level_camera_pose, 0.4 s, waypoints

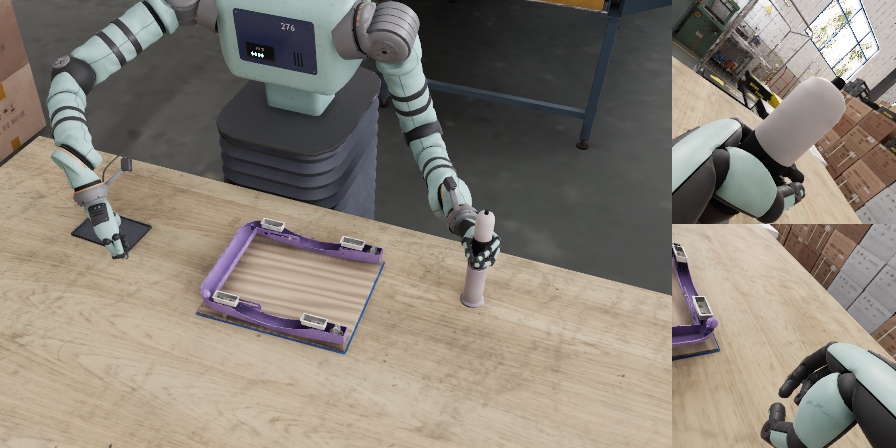R -403 1019 1127, 26 96 12, 22 6 -97, 2, tips 15 29 91, 15 50 92, 6 36 62. L 267 985 1068, -37 -3 -93, -93 -6 37, 0, tips 13 -30 102, 18 -40 104, 4 -35 101. Base. Camera 1132, 0 64 77, 100 -1 0
R399755532526596512522506403002t500500500i500500500m500500500 L567746517463497407407494537000t500500500i500500500m500500500 B500500500

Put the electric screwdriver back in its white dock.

L567746517463498407407494537006t500508501i500491499m499491500
